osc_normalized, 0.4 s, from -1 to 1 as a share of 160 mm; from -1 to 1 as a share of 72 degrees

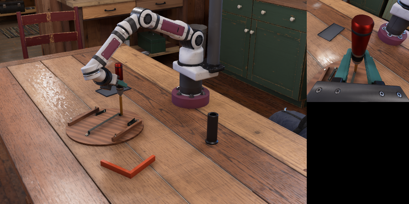R 333 -25 905, -68 -51 -52, -60 80 0, 30. Camera 964 1347 1509, -45 -79 -41, -86 50 -2

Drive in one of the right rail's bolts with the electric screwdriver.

[0.000, 0.000, 0.000, 0.000, 0.000, 0.000, 1.00]
